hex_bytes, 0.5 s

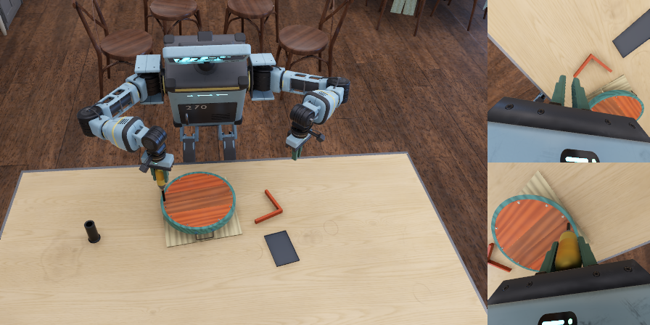R -289 1278 1160, 0 100 0, -98 0 21, 35. L 242 1240 1259, 0 100 0, -64 0 -77, 13. Base. Camera 1495, 2 71 70, 100 -3 0

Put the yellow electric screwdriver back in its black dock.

A9AB4864C8027F8BBDD06800800800800800800E19800800800
